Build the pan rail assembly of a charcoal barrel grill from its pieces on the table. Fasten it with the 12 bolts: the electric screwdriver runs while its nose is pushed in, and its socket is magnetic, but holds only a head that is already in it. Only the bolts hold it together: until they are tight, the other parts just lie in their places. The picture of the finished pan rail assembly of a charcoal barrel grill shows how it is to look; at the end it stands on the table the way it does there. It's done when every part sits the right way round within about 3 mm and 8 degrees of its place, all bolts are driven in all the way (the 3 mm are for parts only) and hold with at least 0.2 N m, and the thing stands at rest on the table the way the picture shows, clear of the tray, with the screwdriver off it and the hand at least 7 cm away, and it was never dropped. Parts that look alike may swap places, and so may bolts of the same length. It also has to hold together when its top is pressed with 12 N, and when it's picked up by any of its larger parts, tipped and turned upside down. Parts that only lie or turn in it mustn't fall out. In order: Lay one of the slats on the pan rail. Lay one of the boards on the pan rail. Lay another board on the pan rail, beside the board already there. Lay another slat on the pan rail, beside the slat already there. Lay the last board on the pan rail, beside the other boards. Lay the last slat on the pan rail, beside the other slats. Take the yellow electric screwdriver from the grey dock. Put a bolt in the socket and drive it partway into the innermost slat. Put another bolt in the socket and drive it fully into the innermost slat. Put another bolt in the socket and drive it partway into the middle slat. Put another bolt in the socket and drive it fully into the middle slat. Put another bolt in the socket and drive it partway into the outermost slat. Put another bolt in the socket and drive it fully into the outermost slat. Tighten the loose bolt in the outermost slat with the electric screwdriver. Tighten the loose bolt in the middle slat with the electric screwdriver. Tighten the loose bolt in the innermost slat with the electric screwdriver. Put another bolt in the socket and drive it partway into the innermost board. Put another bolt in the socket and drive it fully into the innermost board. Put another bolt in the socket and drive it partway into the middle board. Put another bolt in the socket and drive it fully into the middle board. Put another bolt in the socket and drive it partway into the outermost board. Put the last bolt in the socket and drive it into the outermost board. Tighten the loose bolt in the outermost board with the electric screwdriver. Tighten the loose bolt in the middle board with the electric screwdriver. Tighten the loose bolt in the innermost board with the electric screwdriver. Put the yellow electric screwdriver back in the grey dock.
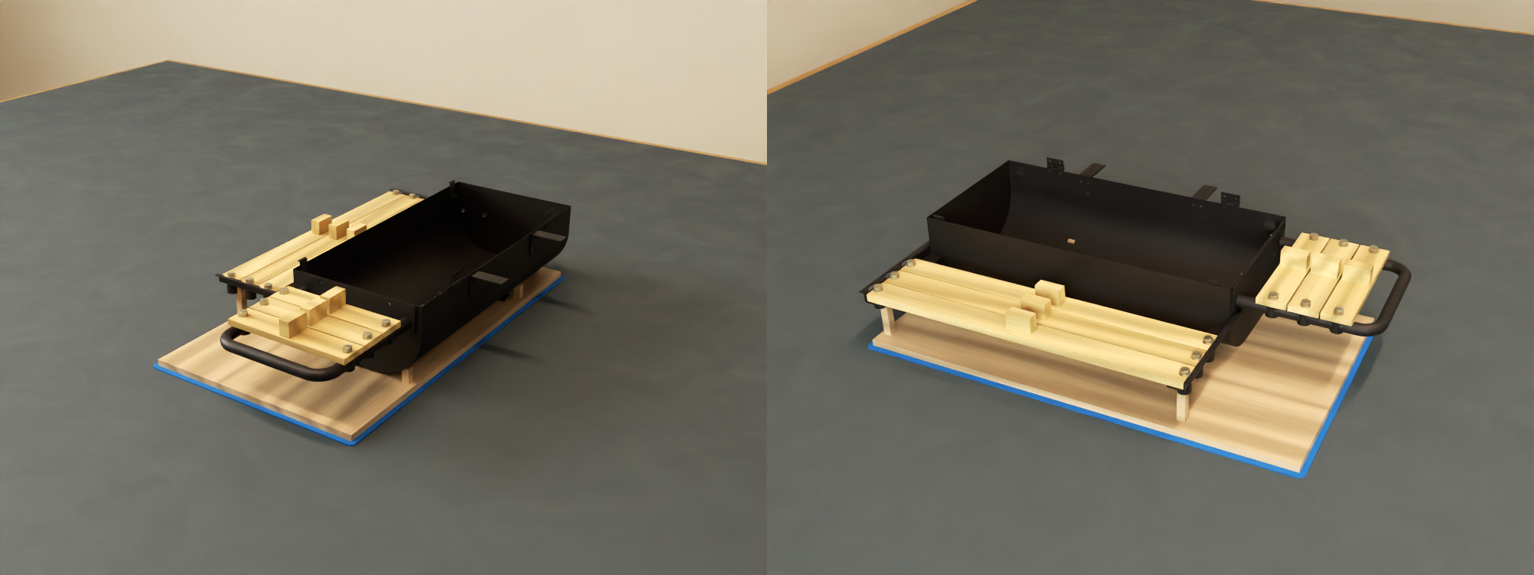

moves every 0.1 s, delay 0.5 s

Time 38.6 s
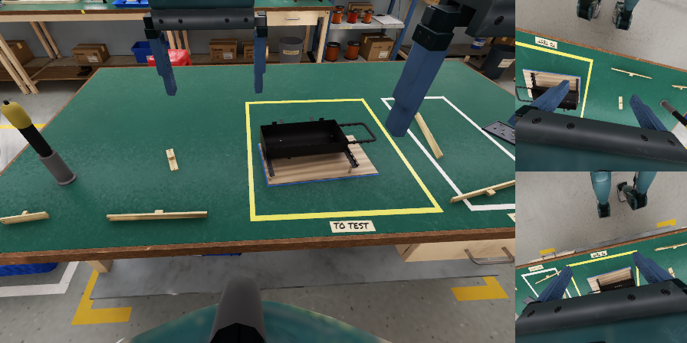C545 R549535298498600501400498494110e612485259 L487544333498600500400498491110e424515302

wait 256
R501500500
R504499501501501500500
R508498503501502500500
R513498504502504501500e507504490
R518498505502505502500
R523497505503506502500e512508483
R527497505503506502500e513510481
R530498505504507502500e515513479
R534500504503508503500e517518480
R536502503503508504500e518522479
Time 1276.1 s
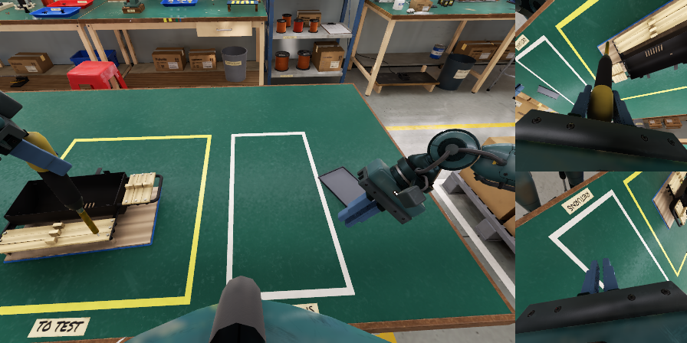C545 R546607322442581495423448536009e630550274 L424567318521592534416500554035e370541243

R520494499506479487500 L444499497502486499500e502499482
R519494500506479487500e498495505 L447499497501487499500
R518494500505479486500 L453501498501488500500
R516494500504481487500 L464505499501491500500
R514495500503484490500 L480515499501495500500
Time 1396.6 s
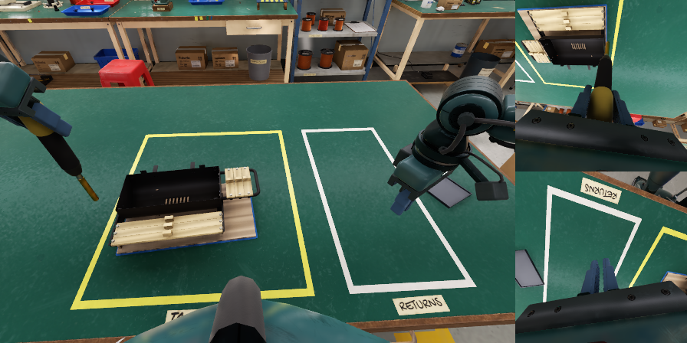C545 R570598322498600500416498445009e629541277 L419562332503589545400499508035e377556263

B500531500
B500529500
B500527500
B500525501
B500522501
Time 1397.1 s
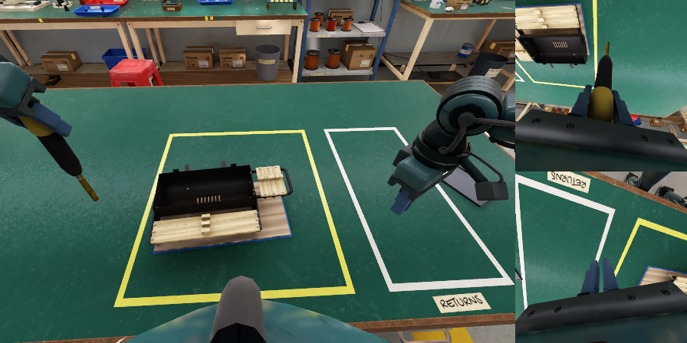C545 R570598322498600500416498445009e629541277 L419562332503589545400499508035e377556263

B500519500
B500516499
B500513500
B500509500
B500506500
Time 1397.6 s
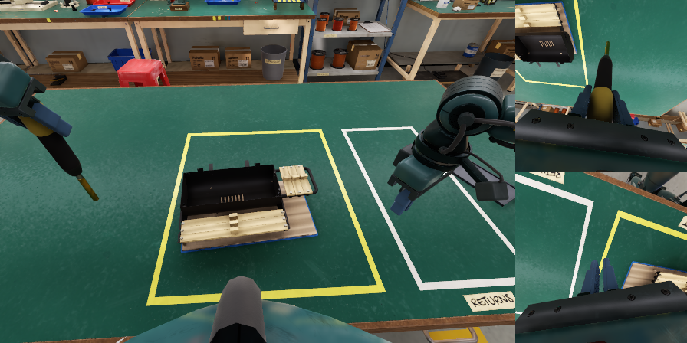C545 R570598322498600500416498445009e629541277 L419562332503589545400499508035e377556262

hold
hold
hold
hold
hold
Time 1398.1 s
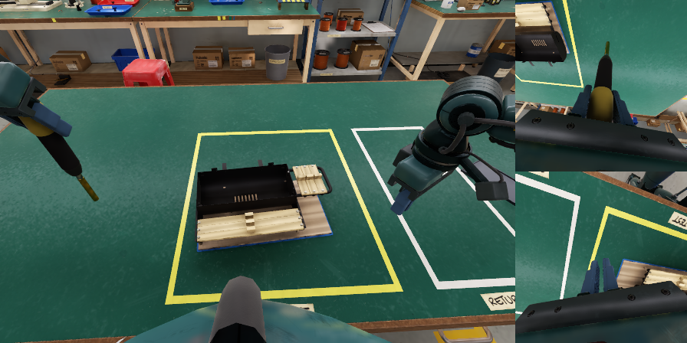C545 R570598322498600500416498445009e629541277 L419562332503589545400499508035e377556263

hold
hold
hold
hold
hold
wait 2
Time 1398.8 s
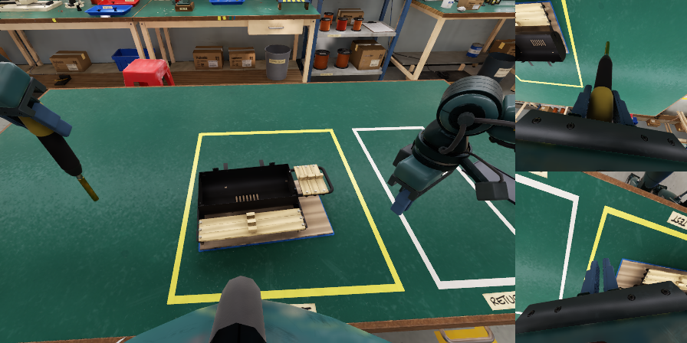C545 R570598322498600500416498445009e629541277 L419562332503589545400499508035e377556263

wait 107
L499499500
L492499499500498500500
L482499498500495500500
L468499496499491500500
L457499495499488500500
L450499494499486500500
L447499494499486500500
L446499495500486500500
L444499495500485501500
L444499494500485501500
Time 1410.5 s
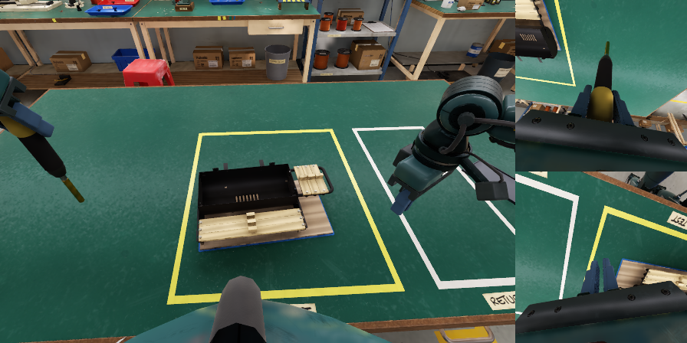C545 R570598322498600500416498445009e629541277 L410562331499590544400500499035e375555258

L445499494500485500500
L446498494500485500500
L446497495500485501500
L447497496501485501500
L447499496502485501500
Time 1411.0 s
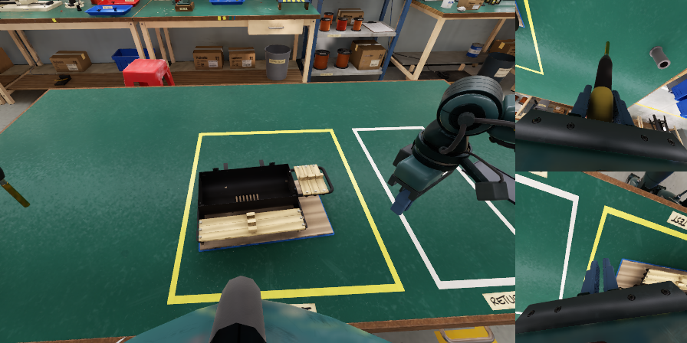C545 R570598322498600500416498445009e629541277 L382562328488590542404499473035e370548243

L449499496502486501500
L452499496501487501500
L465500497501490501500
L479502497500494501500
L490501498500497501500
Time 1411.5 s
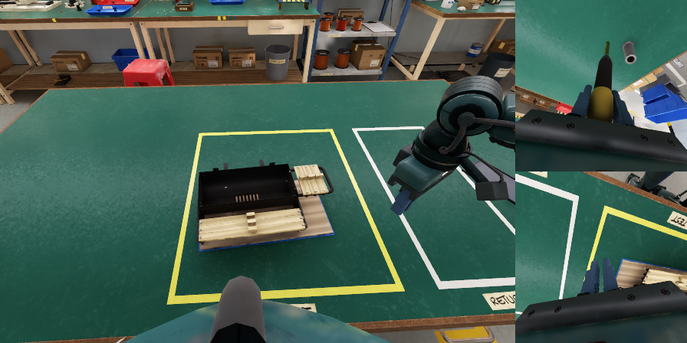C545 R570598322498600500416498445009e629541277 L354562325477590538414500448035e369544237

hold
hold
hold
hold
hold
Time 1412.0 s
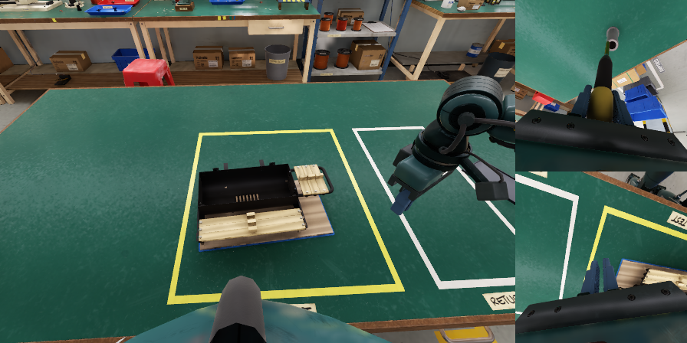C545 R570598322498600500416498445009e629541277 L335563323469589534425499434035e369545239

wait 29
L497502500
L492506500
L489509500
L489510500
L493511500
L497511500
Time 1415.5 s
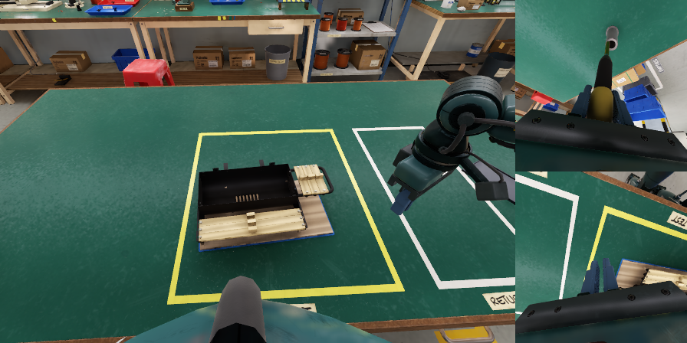C545 R570598322498600500416498445009e629541277 L335563323469589534425499434035e369545239

L500511499
L500512499
L500515499500500499500
L500519500
L500521500
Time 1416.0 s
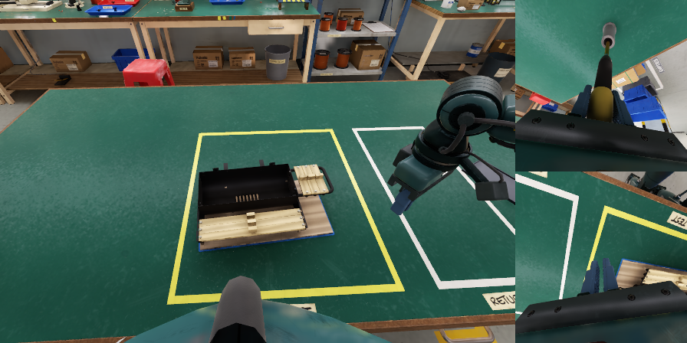C545 R570598322498600500416498445009e629541277 L330569324469589534425499434035e369546239

L500523500
L501521499
L501517500
L500509500
hold
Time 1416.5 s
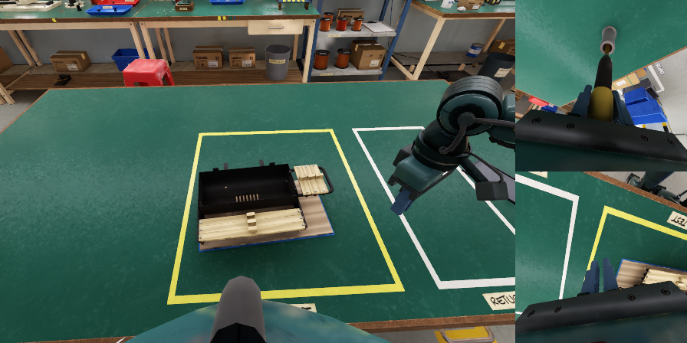C545 R570598322498600500416498445009e629541277 L330577324470589534425500434035e369545236

hold
hold
hold
hold
hold
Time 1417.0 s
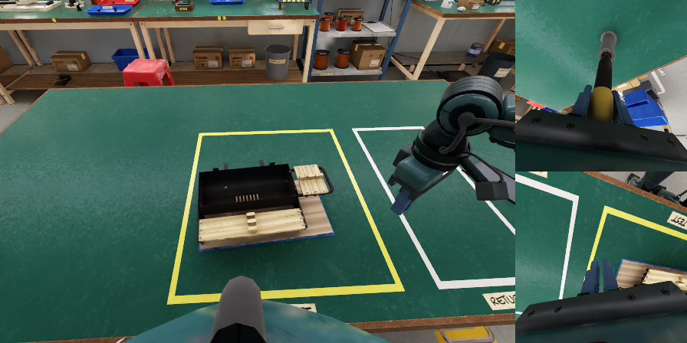C545 R570598322498600500416498445009e629541277 L330586324470589534425500434035e369544234

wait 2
L501500499
L501502499
L500504500
L500504500
L501504500
L501503499
L501503499
L500503499
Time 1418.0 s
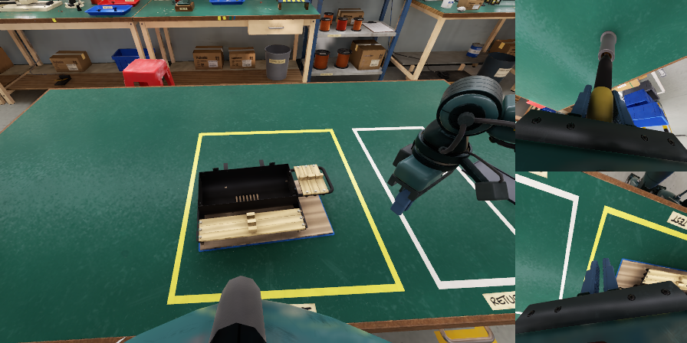C545 R570598322498600500416498445009e629541277 L330587323470589534425500434035e369544234

L500503500
L500503500
L500499500
hold
hold
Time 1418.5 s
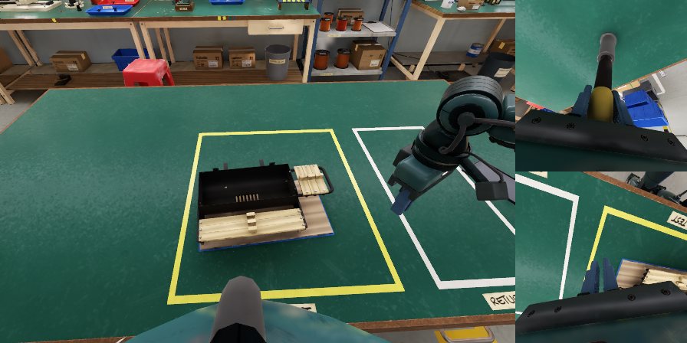C545 R570598322498600500416498445009e629541277 L330589323470589534425500434035e369544234

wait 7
L500499500500500501527
hold
hold
hold
hold
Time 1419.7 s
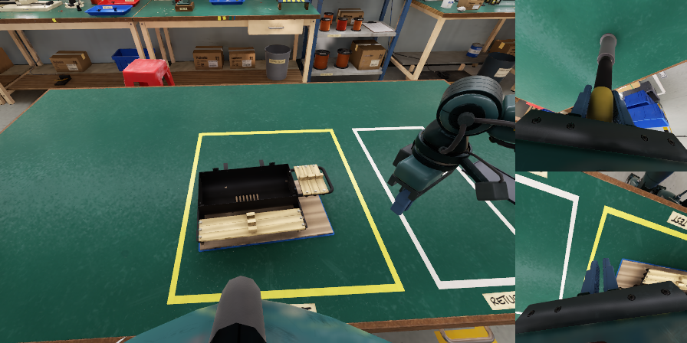C545 R570598322498600500416498445009e629541277 L330590323470589534425500434035e369544234

hold
hold
L501494499
L502486497
L504476494
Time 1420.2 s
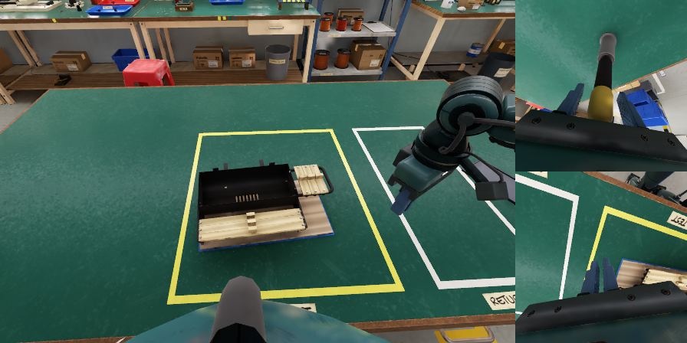C545 R570598322498600500416498445009e629541277 L330590324469589534425500434062e369544234

L506470492
L508469489
L510471486
L517478478
L526488468
L530495462
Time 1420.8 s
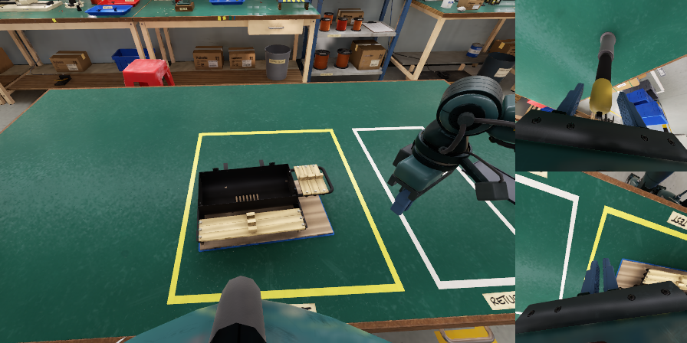C545 R570598322498600500416498445009e629541277 L331583322469589534425500434062e369542232

L531498461
L525500468
L518500477500500499500
L510500488
L504500495
